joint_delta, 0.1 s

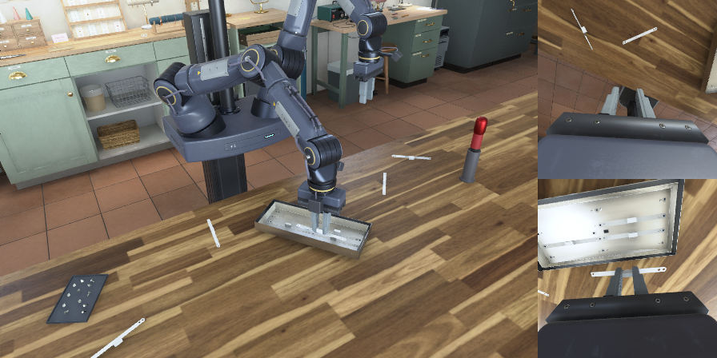R joints -33 84 -52 50 36 64 60, 626 -37 87, 0 -1 -100, 85 52 0, 17. L joints 1 4 -16 116 -22 56 15, 343 340 272, 0 0 -100, 34 -94 0, 30. Torso joints 562. Base. Camera 1277 -508 742, -76 38 -53, 48 87 -6

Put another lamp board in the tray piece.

R502531510451498508517496 L500500500500500501500500
